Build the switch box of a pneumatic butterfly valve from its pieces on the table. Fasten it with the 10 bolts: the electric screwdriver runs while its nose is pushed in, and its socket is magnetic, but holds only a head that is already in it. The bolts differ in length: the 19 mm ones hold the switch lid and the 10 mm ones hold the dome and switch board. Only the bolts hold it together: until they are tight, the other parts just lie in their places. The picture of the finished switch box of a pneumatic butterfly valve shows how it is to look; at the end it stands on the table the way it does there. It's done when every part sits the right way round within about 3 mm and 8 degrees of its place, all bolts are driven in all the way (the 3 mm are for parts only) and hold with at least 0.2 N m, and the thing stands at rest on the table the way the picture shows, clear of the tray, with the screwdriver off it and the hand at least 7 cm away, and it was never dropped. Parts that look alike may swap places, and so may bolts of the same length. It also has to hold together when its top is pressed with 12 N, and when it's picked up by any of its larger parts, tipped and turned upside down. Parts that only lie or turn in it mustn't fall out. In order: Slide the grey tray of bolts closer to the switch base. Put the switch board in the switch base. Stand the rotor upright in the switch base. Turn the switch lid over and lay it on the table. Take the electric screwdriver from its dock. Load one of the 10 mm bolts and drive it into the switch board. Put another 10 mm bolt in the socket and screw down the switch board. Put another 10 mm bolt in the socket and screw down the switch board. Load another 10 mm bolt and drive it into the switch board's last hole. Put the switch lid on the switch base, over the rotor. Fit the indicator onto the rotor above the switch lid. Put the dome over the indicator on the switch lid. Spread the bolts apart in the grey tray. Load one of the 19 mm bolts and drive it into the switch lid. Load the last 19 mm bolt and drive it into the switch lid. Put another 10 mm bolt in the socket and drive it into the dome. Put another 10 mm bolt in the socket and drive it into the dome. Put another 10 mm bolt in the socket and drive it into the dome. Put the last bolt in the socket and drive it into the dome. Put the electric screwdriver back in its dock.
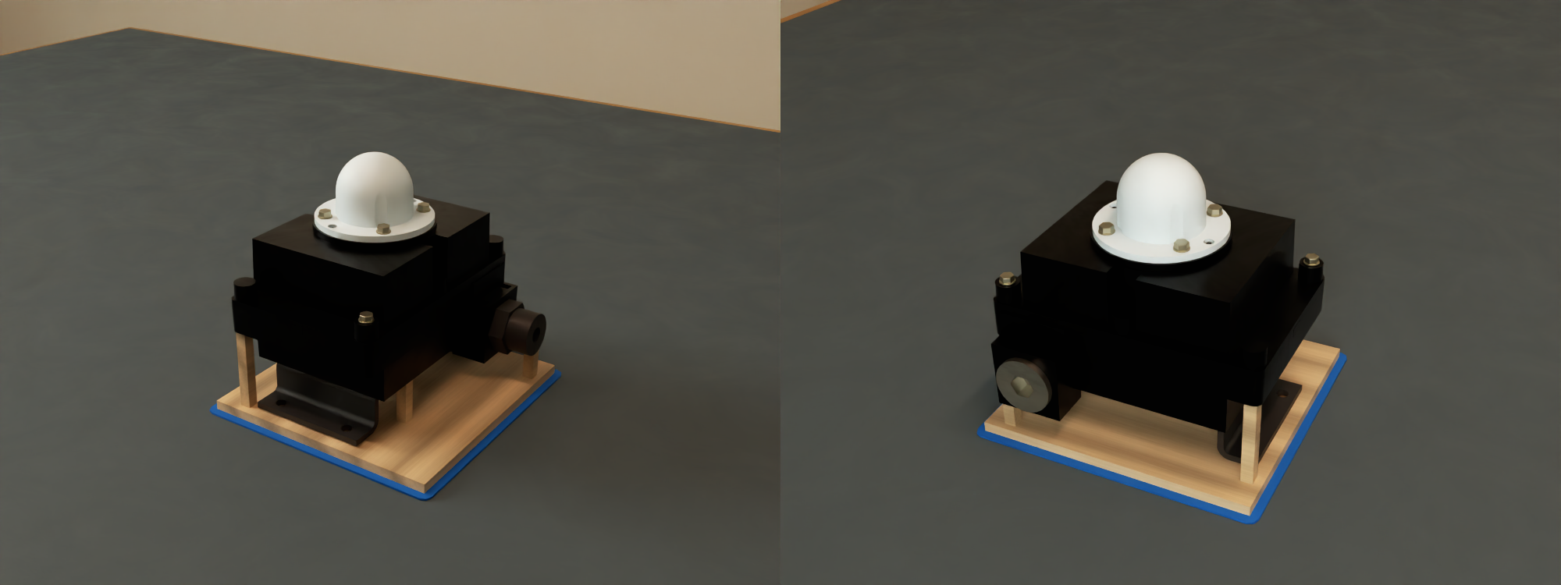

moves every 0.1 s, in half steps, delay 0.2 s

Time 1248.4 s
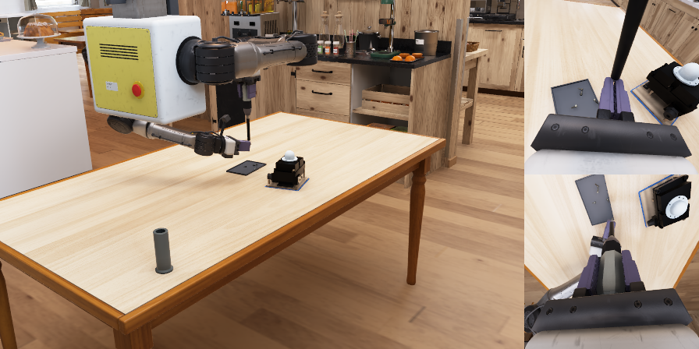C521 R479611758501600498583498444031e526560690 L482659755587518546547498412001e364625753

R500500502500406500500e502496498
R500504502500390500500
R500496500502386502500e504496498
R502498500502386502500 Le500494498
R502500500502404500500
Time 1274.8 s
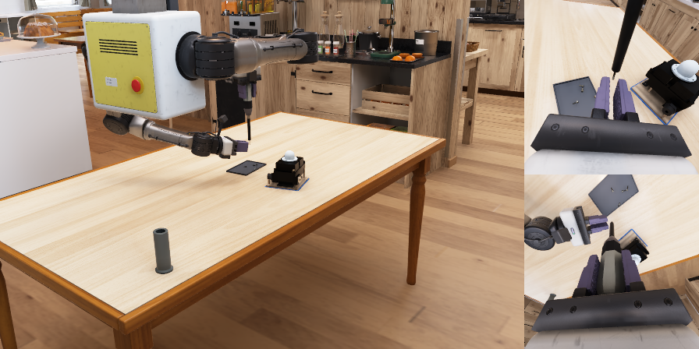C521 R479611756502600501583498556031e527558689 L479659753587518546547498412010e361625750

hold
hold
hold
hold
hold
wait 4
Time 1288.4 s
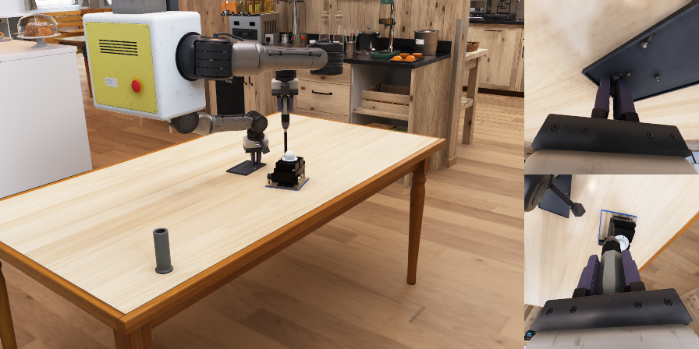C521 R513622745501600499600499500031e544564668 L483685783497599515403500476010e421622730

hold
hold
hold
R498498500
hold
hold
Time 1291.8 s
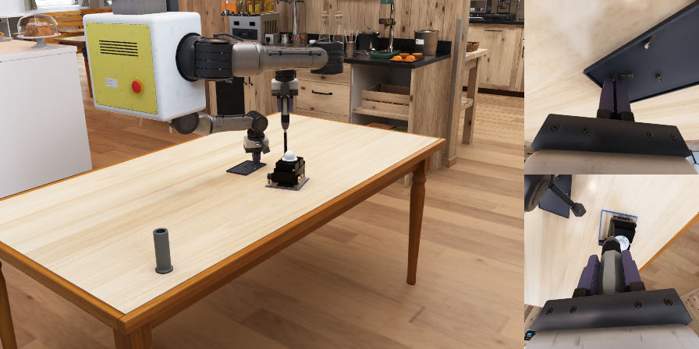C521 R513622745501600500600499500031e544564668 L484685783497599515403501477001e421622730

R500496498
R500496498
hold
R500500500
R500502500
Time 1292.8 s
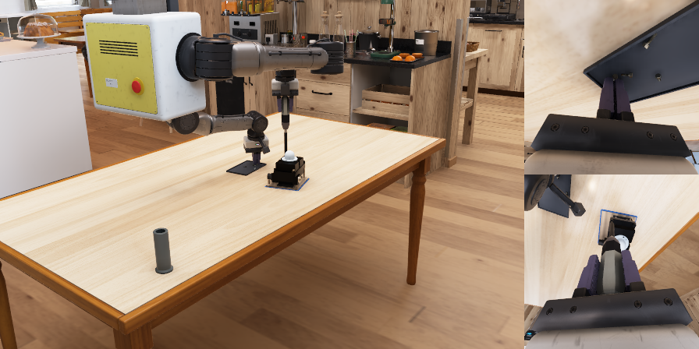C521 R513622744501600499600499500031e544564668 L484685783497599515403501477001e421622730

hold
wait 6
R500500500
R500496500
hold
R498496502
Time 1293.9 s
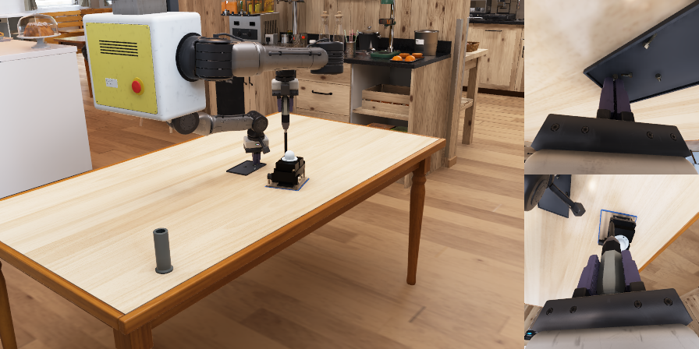C521 R513622744501600499600499500031e544564668 L484685783497599515403501477001e421622730

hold
R500500500
R500502500
R500504500
R500502500
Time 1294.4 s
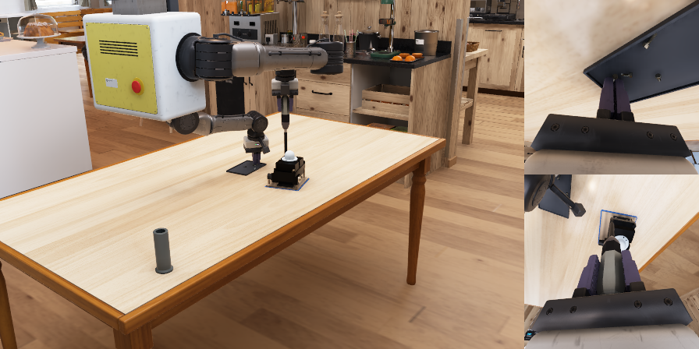C521 R513622745501600499600499500031e544564668 L484685783497599515403501477001e421622730

R500502498
hold
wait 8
R500500500
R500504500
R500508500
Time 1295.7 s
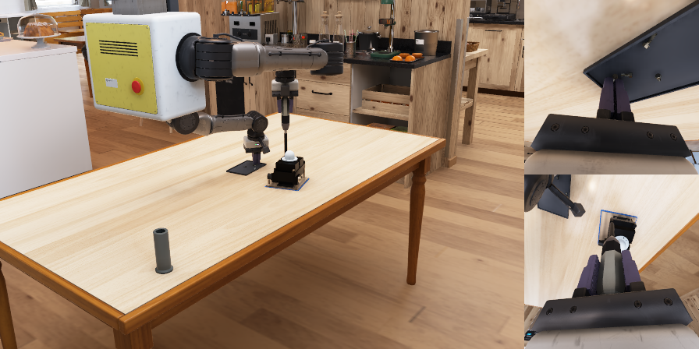C521 R513623744501600499600499500031e544564668 L484685783497599515403501477001e421622730

R500508500
R500506500
R500506500
R498506498
R498508498
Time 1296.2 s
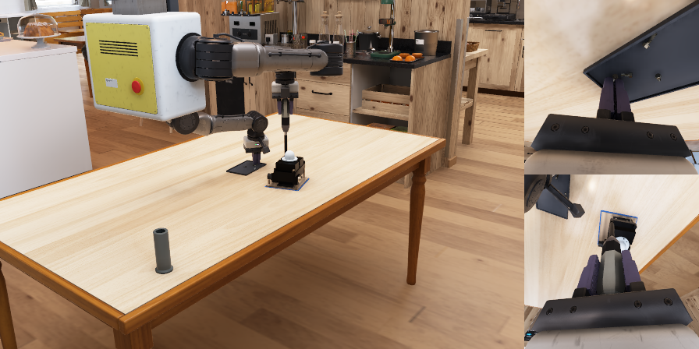C521 R513625745501600499600499500031e544566668 L484685783497599515403501477001e421622730

R498512496
hold
hold
R500510498
hold
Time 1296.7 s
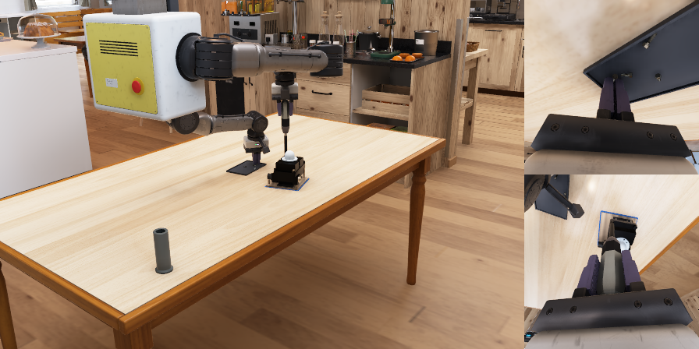C521 R513626744501600500600499500031e544566668 L484685783497599515403500477001e421622730

hold
R498510498
hold
hold
R500510496
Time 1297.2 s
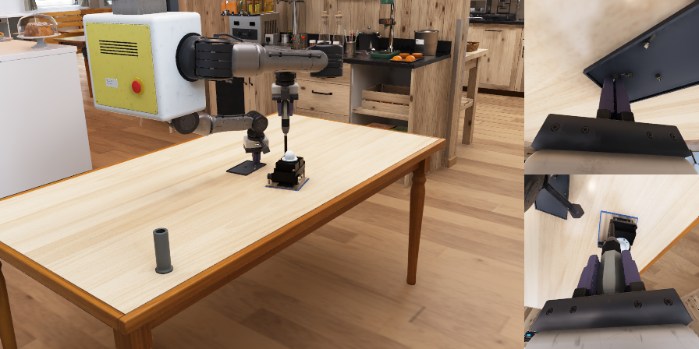C521 R513626744501600499600499500031e544566668 L484685783497599515403500477001e421622730

R500512496
hold
R498510498
R498510498
R498512498
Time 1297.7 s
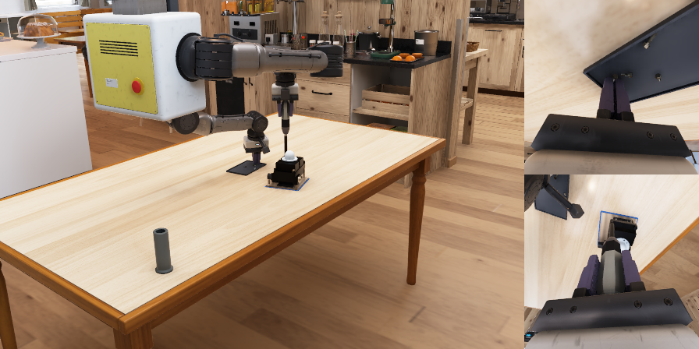C521 R513626744501600500600499500031e544567668 L484685783497599515403500477001e421622730

hold
hold
R500514496
hold
hold
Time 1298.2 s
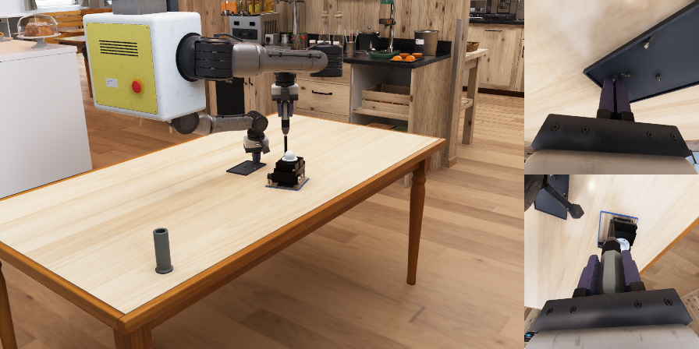C521 R513627745501600499600499500031e544567669 L484685783497599515403500477001e421622730

R498512498
hold
hold
hold
R500512496
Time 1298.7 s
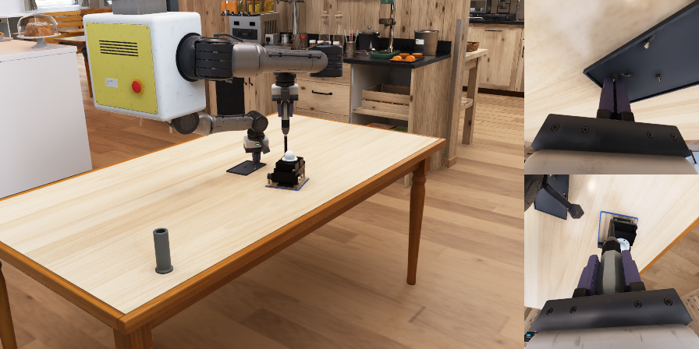C521 R513627745501600499600499500031e544567669 L484685783497599515403500477001e421622730

hold
hold
R498512498
hold
hold
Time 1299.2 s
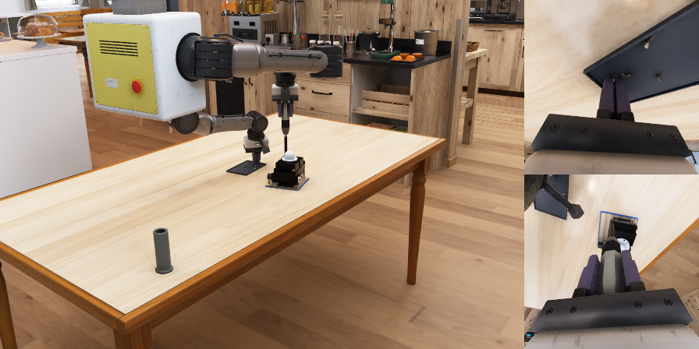C521 R513627744501600500600499500031e544567668 L484685783497599515403500477001e421622730

hold
R500512496
hold
hold
R498512498
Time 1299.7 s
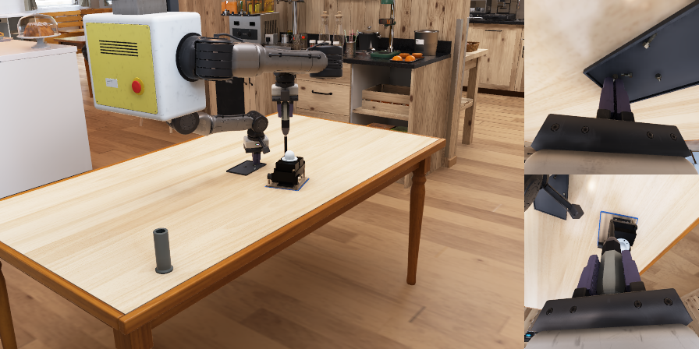C521 R513627745501600499600499500031e544567669 L484685783497599515403500477001e421622730

hold
hold
hold
R500512496
hold
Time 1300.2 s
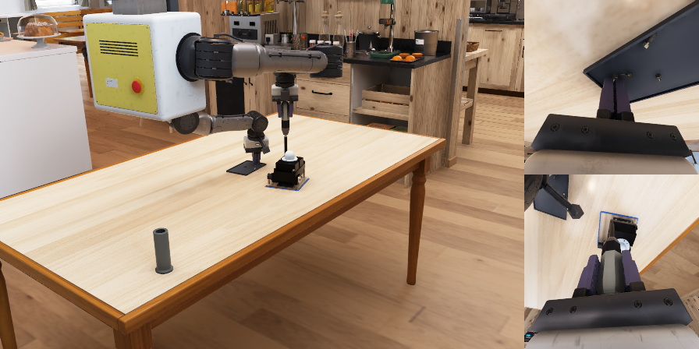C521 R513627745501600499600499500031e544567669 L484685783497599515403500477001e421622730

hold
R498512498
hold
hold
hold
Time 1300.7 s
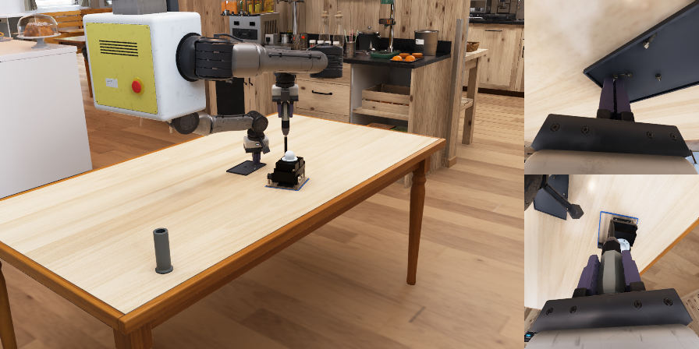C521 R513627744501600499600499500031e544567668 L484685783497599515403500477001e421622730

R500512496
hold
hold
R498514498
hold
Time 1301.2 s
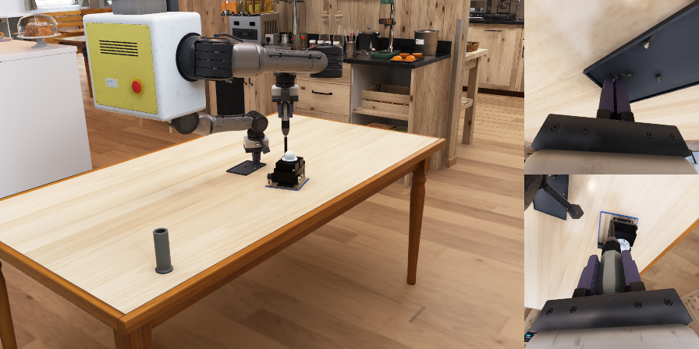C521 R513628744501600500600499500031e544567668 L484685783497599515403500477001e421622730

hold
hold
hold
hold
hold
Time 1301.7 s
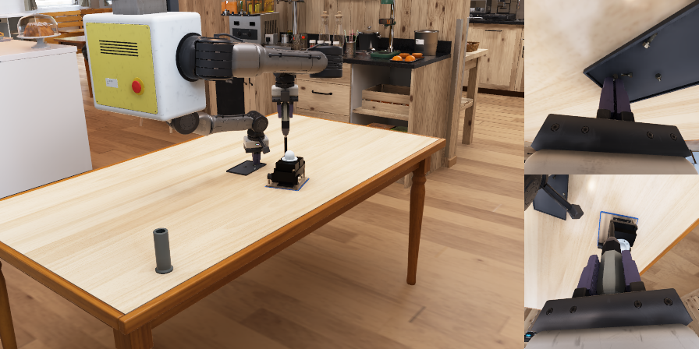C521 R513628745501600499600499500031e543567669 L484685783497599515403500477001e421622730

hold
R500510496
hold
R498512498
R498514498
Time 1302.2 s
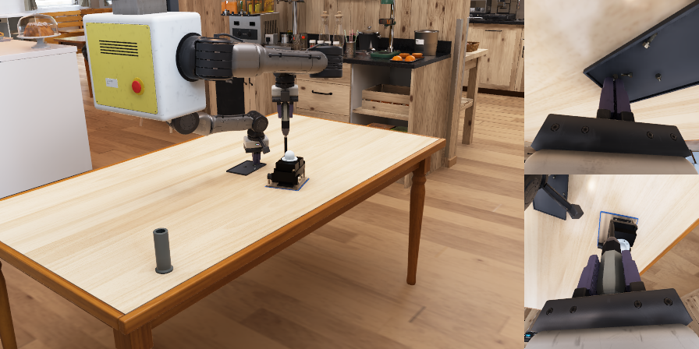C521 R513628744501600499600499500031e544567669 L484685783497599515403500477001e421622730

hold
hold
R500512496
hold
hold
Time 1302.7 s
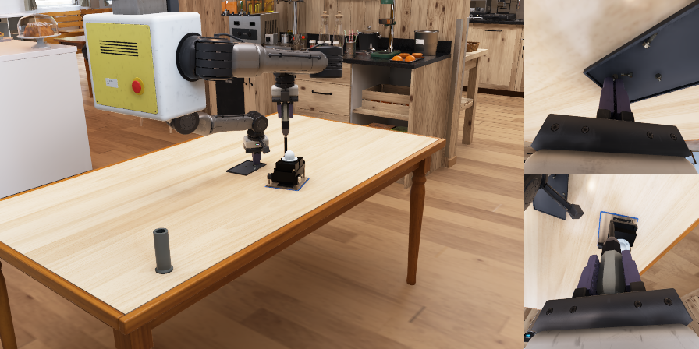C521 R513628745501600499600499500031e543567669 L484685783497599515403500477001e421622730

R498512498
hold
Re467660479
hold
hold
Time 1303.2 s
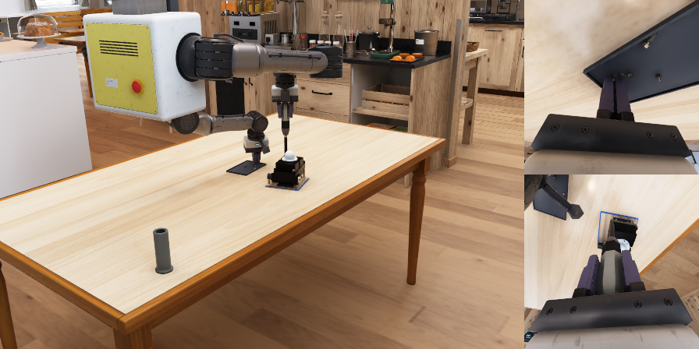C521 R513628744501600499600499500031e544567669 L484685783497599515403500477001e421622730

hold
hold
L498504498
hold
hold
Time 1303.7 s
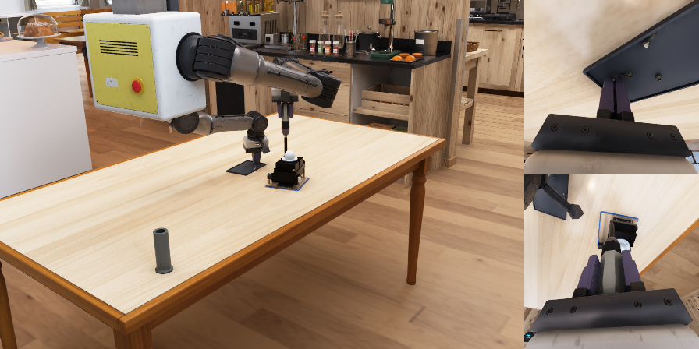C521 R513628744501600499600499500031e540587666 L483685784497599515403500477001e421622730

hold
hold
hold
hold
hold
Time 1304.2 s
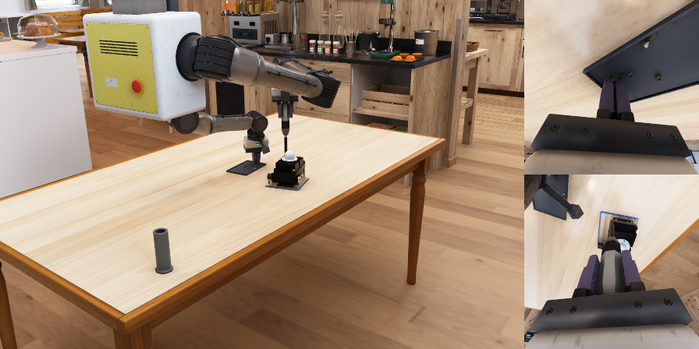C521 R513628744501600499600499500031e540587666 L483685784497599515403500476001e421622730

hold
hold
hold
hold
hold
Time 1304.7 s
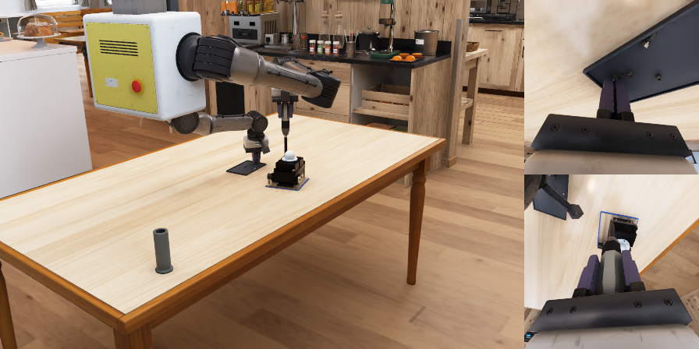C521 R513628744501600499600499500031e540587666 L483685784497599515403500476001e421622730

hold
hold
hold
hold
hold
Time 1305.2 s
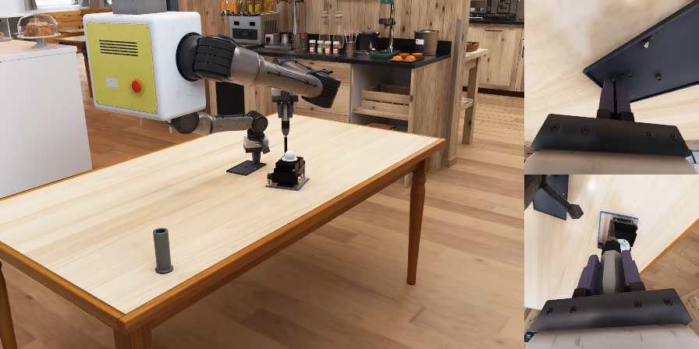C521 R513628744501600499600499500031e540587666 L483685784497599515403500476001e421622730

hold
hold
hold
hold
hold
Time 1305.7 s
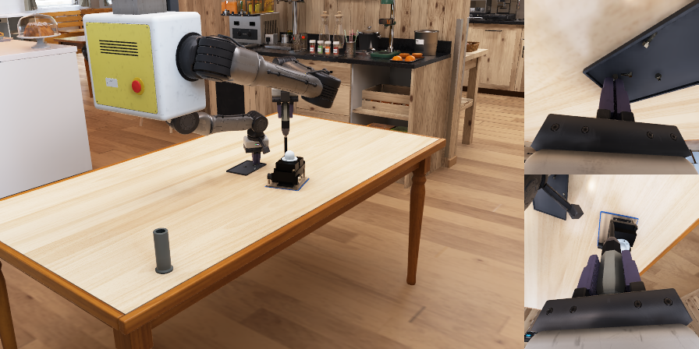C521 R513628744501600499600499500031e540587666 L483685784497599515403500476001e421622730

hold
hold
hold
hold
hold
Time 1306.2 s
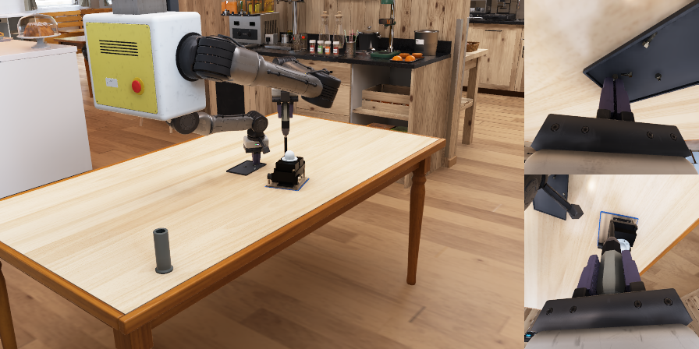C521 R513628744501600499600499500031e540587666 L483685784497599515403500476001e421622730

hold
hold
hold
hold
hold
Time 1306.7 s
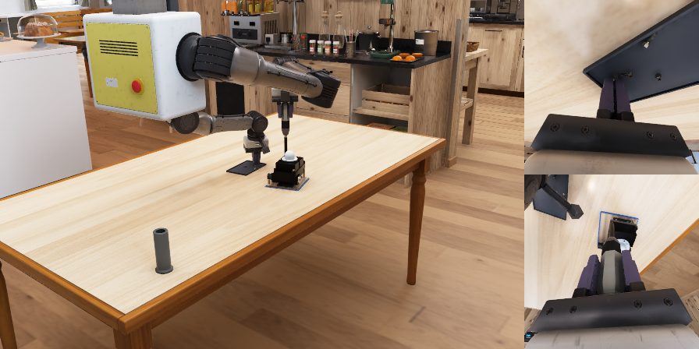C521 R513628744501600499600499500031e540587666 L483685784497599515403500476001e421622730

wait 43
L498498498
L498486496500504500500
L496474494502518498500
L496466492506540498500
L494470488512562496500
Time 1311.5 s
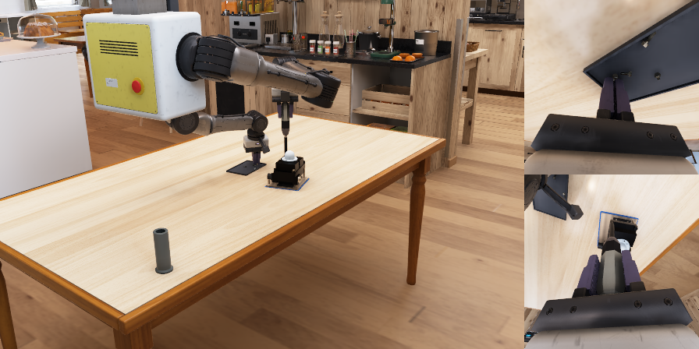C521 R513628744501600499600499500031e540587666 L483684783497599515403500477001e421623730

L497480482516582497500e436536500
L495490478520592499500
L495492480524594499500
R498510498 L497492480528592501500
R498506498 L497492480534592503500
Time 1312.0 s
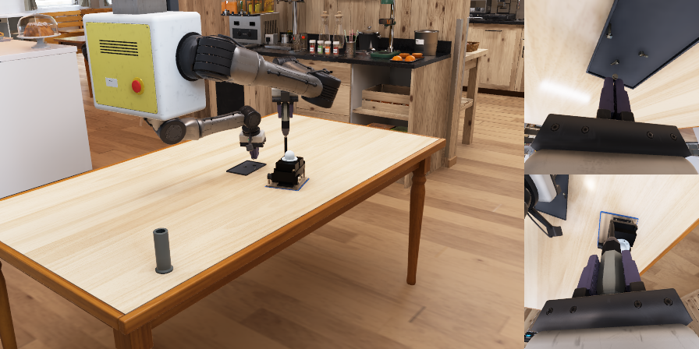C521 R513628744501600500600499500031e540587666 L483677781510597524406502534001e408631729

R498494498 L497490480538590503500
R500480498 L495490480540588505500
R500462498 L495490482544586507500
R500438500498500500500 L499490480550584510500e441486542
R496426504e508456512 L499488482554580510500
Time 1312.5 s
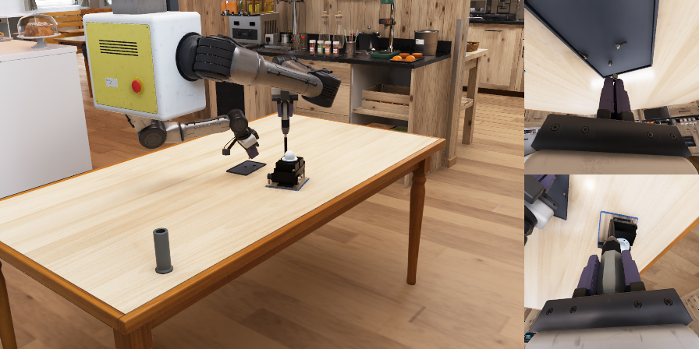C521 R513626744502600500600498500031e540585666 L484674777534587536466476591001e387634736

R488426506e510444514 L499488484558578512500
R470442511 L495490482560574514500
R447466522 L495492480564570514500
R423486532 L495488480568568514500
R405500537502500500500 L495488480572564516500
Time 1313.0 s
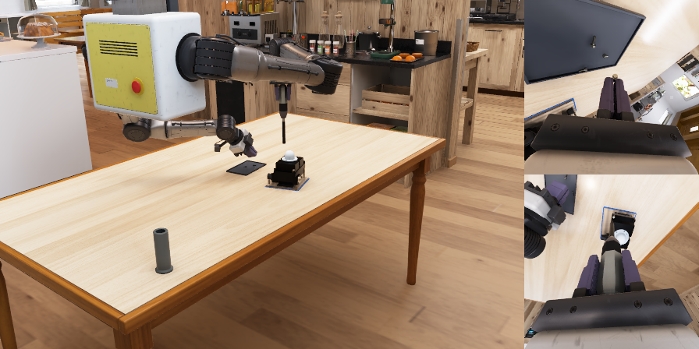C521 R510610745502600499600498500031e541576669 L485671771553573544526437573001e377630745

R399506539 L497486480574560516500
R403506539502500500500 L497488478576556516500
R419504533 L495486480577552518500
R437504524 L495486480581548519500
R464504513 L495488480583544519500
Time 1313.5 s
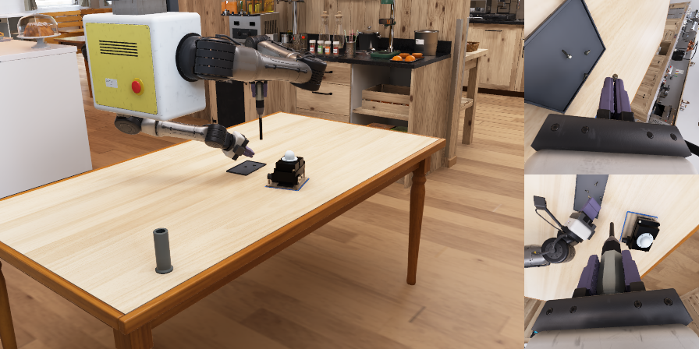C521 R485610755502600500600498500031e527577686 L484667763572549549560420491001e369624752

R484502503 L495488480585540519500
L495488480587534519500e500486510
R500500498 L497488480586530517500
L499488484574524514500
R500502498 L498492488552516510500
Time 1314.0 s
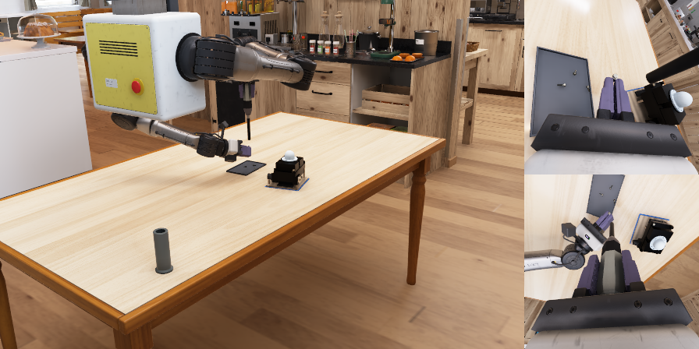C521 R479611758502600500600498500031e524577689 L482665757584524549554466423001e368621755

R500500500 L498494492530508505500
hold
L500500500
L500500502500500500500
hold
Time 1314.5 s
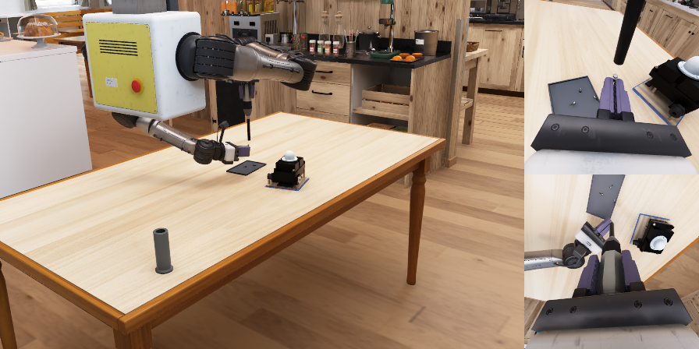C521 R478611757502600500600498500031e524577688 L481664754588513546547497412001e369621755

L500500500
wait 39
L502498502
L504492502
L508486502
L506482502
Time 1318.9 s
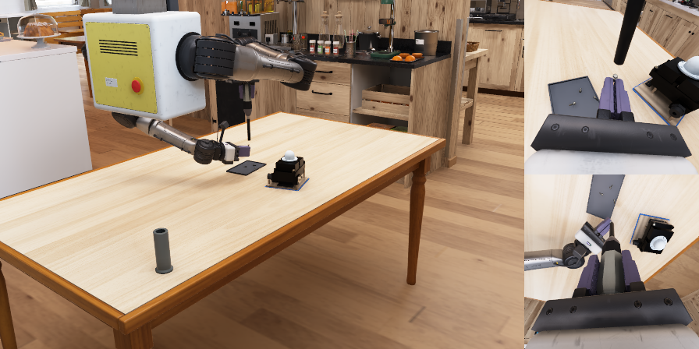C521 R479611757502600500600498500031e524577688 L481664754588513546547497412001e369621755

L504484502
L500486502
L500490502
L502494504
L504498504
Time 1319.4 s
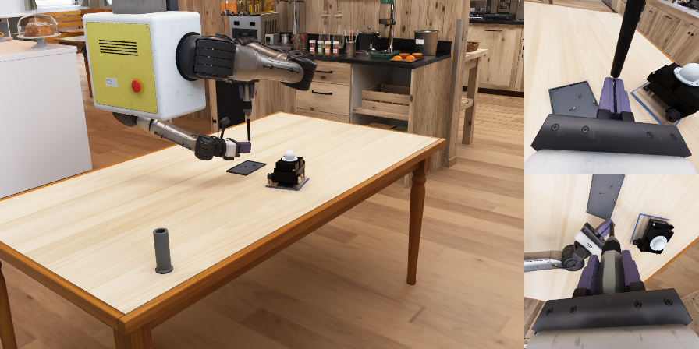C521 R479611757502600500600498500031e524577688 L482660755588513546547497412001e369620757

L506498504
L504498502498500504500
L500498500494500514500
L496500498489500522500
L494500496487500524500
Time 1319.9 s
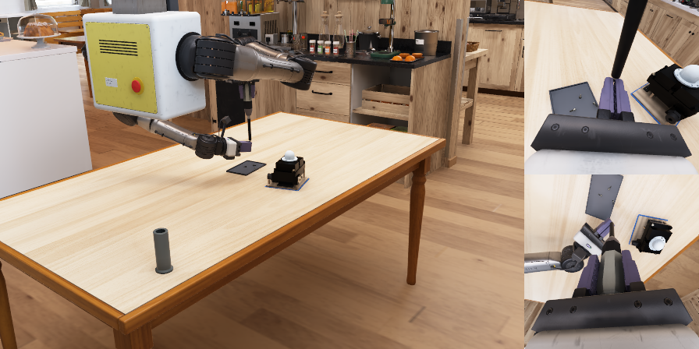C521 R479611757503600501600497500031e524577688 L483659755587518546547498412001e369618758

R498500500 L494500496489500520500
L496498498494500512500
hold
hold
hold
